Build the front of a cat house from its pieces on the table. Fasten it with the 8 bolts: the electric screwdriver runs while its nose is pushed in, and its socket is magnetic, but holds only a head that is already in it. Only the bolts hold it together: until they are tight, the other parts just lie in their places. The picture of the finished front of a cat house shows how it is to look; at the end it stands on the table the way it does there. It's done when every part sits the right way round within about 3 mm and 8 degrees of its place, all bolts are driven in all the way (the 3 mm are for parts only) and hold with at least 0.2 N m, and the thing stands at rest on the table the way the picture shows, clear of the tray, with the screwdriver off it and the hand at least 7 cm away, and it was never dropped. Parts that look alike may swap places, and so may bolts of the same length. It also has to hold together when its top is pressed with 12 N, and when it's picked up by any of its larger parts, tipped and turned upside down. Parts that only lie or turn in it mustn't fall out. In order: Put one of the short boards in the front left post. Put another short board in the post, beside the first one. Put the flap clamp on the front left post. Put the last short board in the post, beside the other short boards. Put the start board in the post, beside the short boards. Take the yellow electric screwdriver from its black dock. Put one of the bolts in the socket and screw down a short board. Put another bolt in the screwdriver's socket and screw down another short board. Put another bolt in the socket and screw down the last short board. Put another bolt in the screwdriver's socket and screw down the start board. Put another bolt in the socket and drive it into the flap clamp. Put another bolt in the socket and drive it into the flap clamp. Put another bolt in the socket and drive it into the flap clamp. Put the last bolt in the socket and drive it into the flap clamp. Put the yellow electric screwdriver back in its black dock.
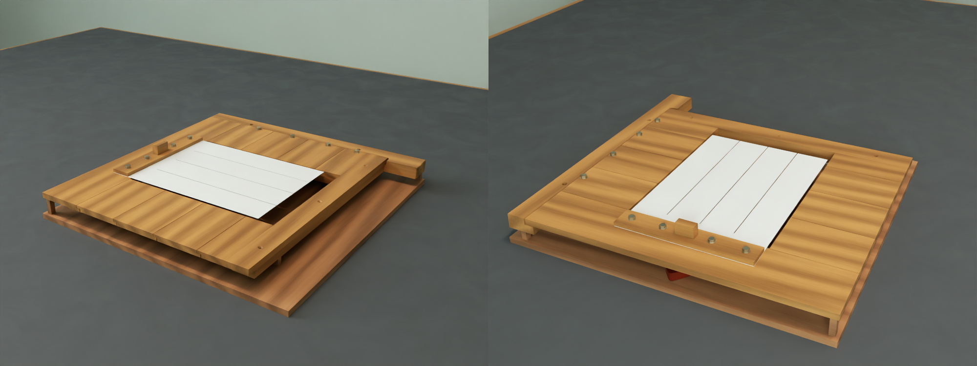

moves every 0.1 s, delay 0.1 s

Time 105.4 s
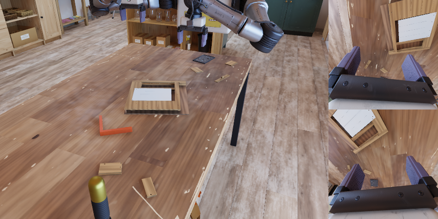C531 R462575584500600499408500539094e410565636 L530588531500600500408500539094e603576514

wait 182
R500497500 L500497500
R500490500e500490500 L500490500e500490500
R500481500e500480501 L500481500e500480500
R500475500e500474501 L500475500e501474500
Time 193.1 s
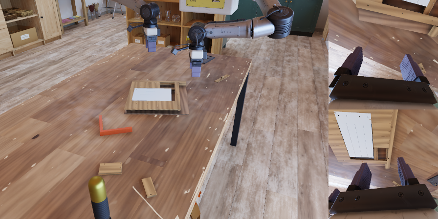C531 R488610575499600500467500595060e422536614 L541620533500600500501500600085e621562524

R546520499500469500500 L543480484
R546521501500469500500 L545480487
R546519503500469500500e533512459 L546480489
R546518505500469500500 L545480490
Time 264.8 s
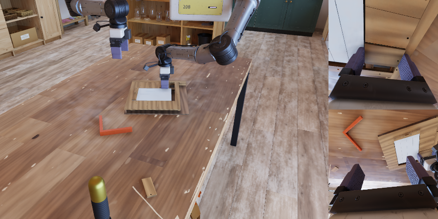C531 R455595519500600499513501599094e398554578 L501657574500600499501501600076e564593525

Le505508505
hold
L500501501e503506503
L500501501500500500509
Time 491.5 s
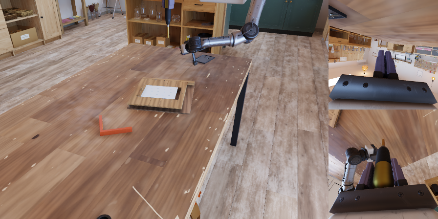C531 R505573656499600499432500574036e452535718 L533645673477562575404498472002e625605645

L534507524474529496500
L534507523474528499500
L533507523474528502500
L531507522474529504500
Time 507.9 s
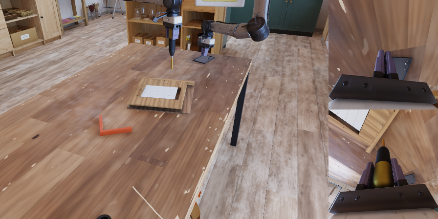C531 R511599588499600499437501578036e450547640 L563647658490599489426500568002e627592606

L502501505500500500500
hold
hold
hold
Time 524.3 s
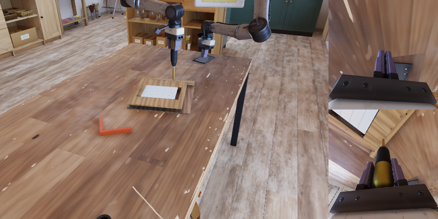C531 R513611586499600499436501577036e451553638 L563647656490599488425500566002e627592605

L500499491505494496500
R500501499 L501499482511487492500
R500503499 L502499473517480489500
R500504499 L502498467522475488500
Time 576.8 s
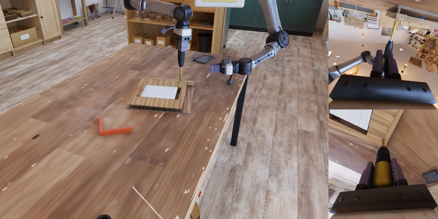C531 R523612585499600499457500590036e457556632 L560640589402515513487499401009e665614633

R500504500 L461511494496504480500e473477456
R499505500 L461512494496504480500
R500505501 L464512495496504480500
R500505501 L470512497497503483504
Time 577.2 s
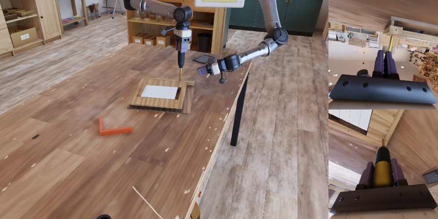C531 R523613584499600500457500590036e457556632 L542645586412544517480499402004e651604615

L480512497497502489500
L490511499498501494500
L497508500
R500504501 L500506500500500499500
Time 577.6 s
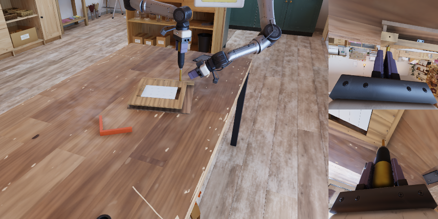C531 R523613584499600499457500590036e457556632 L534650585420557518477499403006e642601612

R500504500
L500500500
hold
hold
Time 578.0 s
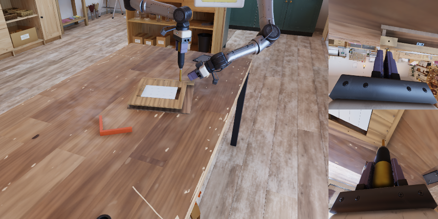C531 R523614584499600499457500590036e457556632 L534651585420557518477499403006e642601612

hold
R500504500
hold
hold
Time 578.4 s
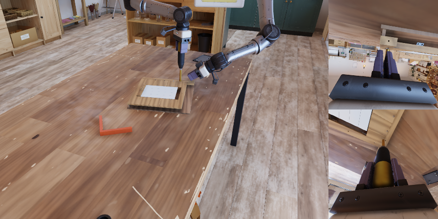C531 R523614584499600500457500590036e457556632 L534651585420557518477499403006e642601612

R501504500
hold
R500504501
R500504501
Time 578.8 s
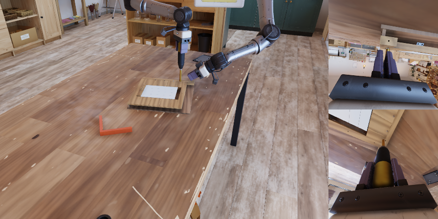C531 R523614584499600500457500590036e457557632 L534651585420557518477499403006e642601612

R500505501
hold
hold
hold
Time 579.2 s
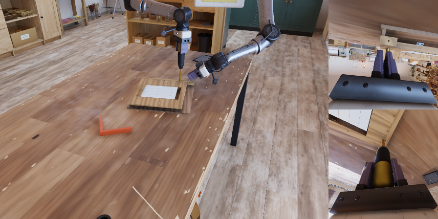C531 R523614584499600499457500590036e457557632 L534651585420557518477499403006e642601612

hold
R500505500
hold
hold
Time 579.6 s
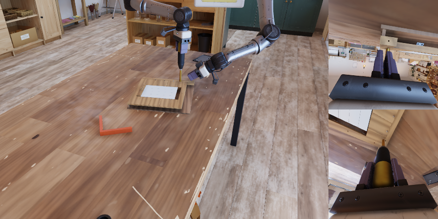C531 R523614584499600500457500590036e457557632 L534651585420557518477499403006e642601612

hold
R501505501
R501504501
hold
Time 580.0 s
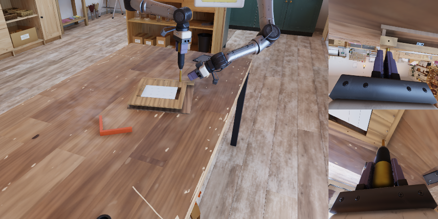C531 R523615584499600500457500590036e457557632 L534651585420557518477499403006e642601612

hold
R500504500
hold
hold
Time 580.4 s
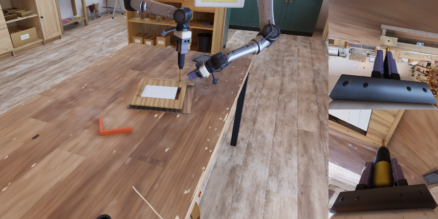C531 R523615584499600500456500590036e457557632 L534651585420557518477499403006e642601612

hold
hold
hold
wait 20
L500502500
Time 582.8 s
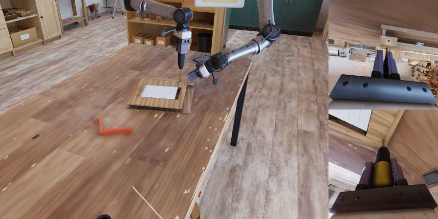C531 R523615584499600500457500590036e457557632 L534651585420557518477499403006e642601612

L500504500
L501505500
L501506500
L500505500
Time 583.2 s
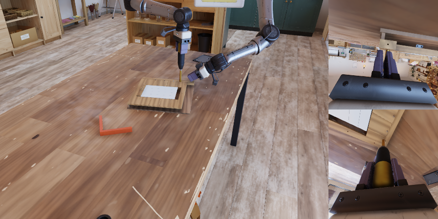C531 R523615584499600500457500590036e457557632 L534653585420557518477499403006e641602613

hold
R500502501
R500499500
R500496500
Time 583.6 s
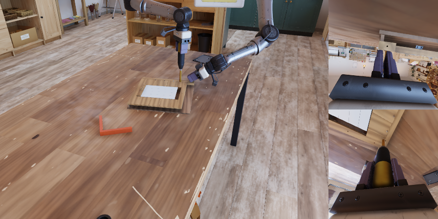C531 R523614584499600500457500590036e457557632 L534653585420557518477499403006e641602613

R500494500
R500491500
R500488500
R500491500
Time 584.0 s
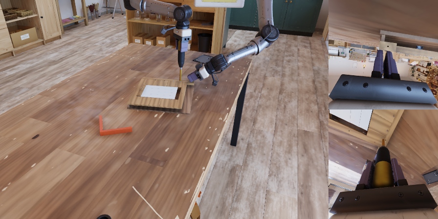C531 R523611584499600499457501590036e457555632 L534653585420557518477499403006e641602613

R500494500
hold
hold
hold
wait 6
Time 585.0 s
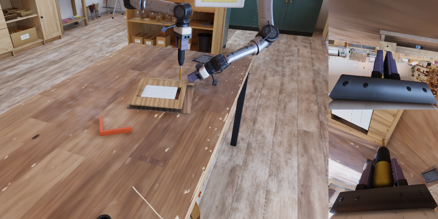C531 R523610584499600499457500590036e457555632 L534653585420557518477499403006e641602613

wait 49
R500498500
R500494500 L501498501
R499489501 L501493502500501499500
R497480503 L502488505499506498500
R495471506 L504485509498512496500
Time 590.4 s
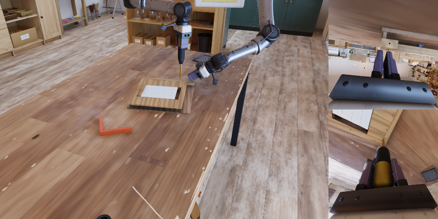C531 R522605585499600499457500590036e455553632 L535650586422558521474499404006e642601611

R492464509e490480508 L508487516497521494500
R489461512 L512490522496530492500
R488460514 L513493526494535491500e488481484
R488461515 L514495527493536491500
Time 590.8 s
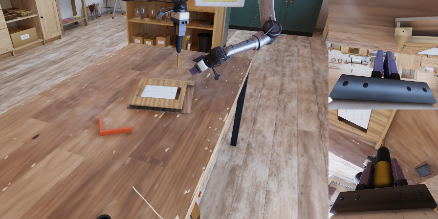C531 R518589590499600499457501590036e450544637 L539646595443569545437498422006e639593605

R489462514 L515495527492537492500
R490465512 L516495527491537493500
R491473509e493485509 L516497526490537495500
R494482507 L516498524489537496500e485483491
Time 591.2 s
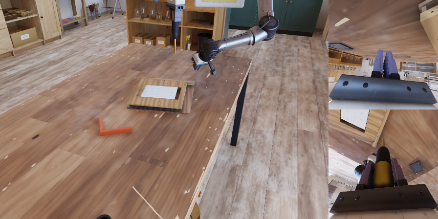C531 R513575596499600499457501590036e446538642 L546644608479580556406498467006e633587601

R497490504 L516497524488538497500
L515496522488537499500
L514498522489537501500
L513499522489537503500
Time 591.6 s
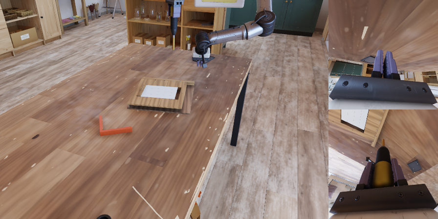C531 R513572597499600499457500590036e446536643 L553643618509590543403499522006e628581598

L512500523490537504500e490487495
L513500523490537505500
L512501522491536507500
L511502521493536508500
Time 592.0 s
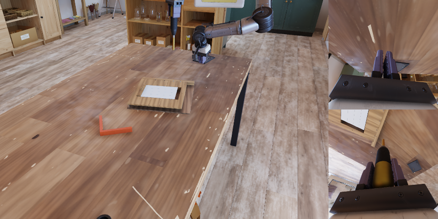C531 R513572597499600499457500590036e446536643 L558644628519596520430499571006e625576596

L510502521494536509500
L509503521495536510500e498492497
L509503521496536511500
L508502522498536511500
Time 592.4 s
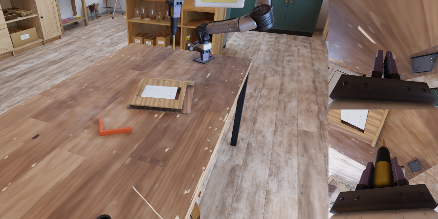C531 R513572597499600499457500590036e446536643 L563645638510599502479500598006e624573595

L508504524500536511500
L507506525501535511500e500496499
L507506525502534511500
L507505524504532510500
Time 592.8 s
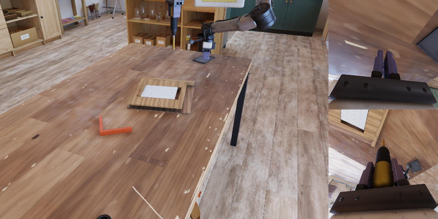C531 R513572597499600499457500590036e446536643 L566647649493600502533500594006e624571595

L506504519504525507500
L505503513503516505500
L502502506501508503500
hold
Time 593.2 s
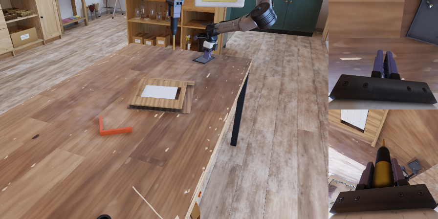C531 R513572597499600499457500590036e446536643 L568648655486599508557501582006e625572594

hold
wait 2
L500500500
B495501496
B484504485
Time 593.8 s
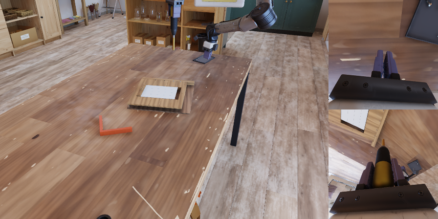C531 R512572597499600499457501590036e446536644 L568648655486599508558501582006e625572595

B470509471
B457513460
B449513453
B445511449
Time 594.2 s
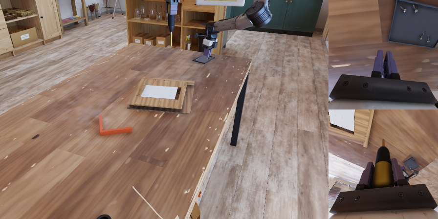C531 R509572623499600499467500594036e448536676 L571648674488599510566501575006e620572607

B447509451
B455507458
B467504469
B481501483
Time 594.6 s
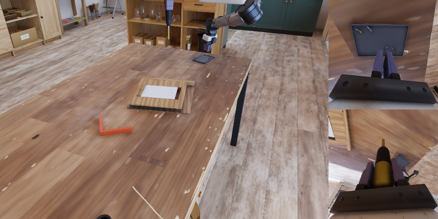C531 R506573654499600499480500598036e452536714 L575649697489599512575501566006e615572623

hold
hold
hold
hold
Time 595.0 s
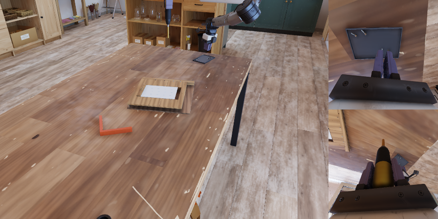C531 R506572655499600499481501598036e453536717 L574648697489599511576501565006e614572625

hold
hold
hold
hold
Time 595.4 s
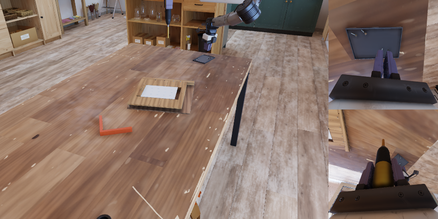C531 R506572655499600499481500598036e453536717 L574648697489599511576501565006e614572625

hold
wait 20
L500501500
L500506500500501500500
L500511500
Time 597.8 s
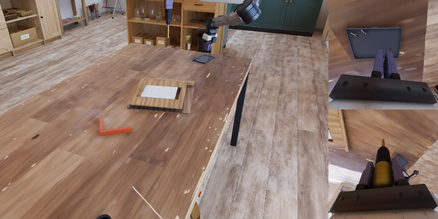C531 R506572655499600499481500598036e453536717 L574649698489599511576501565006e614572625

L500517501500502500500
L499521501500503500500
L500522501500503500500e505517507
L500521500500503500500e511521507
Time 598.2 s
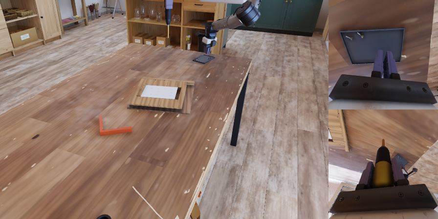C531 R506572655499600499481500598036e453536717 L574657698490599512578501562006e615578627

L501517500
L500511500500501500500
L499506500e504508503
L499503500e507510502
